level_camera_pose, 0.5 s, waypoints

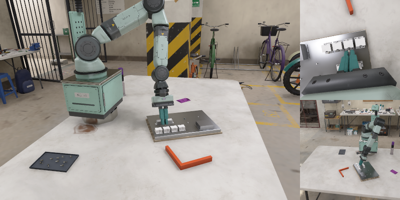R 56 461 865, 7 92 -38, -98 -1 -19, 6. Camera 1271, -1 37 93, 100 2 0
R514615466507592462402499481006

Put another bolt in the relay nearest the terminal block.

R514616466507592462402499481004
